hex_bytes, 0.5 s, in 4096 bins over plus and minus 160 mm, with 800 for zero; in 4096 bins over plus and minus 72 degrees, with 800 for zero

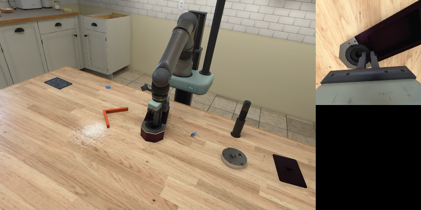R 42 559 748, 0 100 1, 53 0 85, 13. Base. Camera 617, 4 53 85, 100 -8 0

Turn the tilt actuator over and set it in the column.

800800800803802801BF7800800800
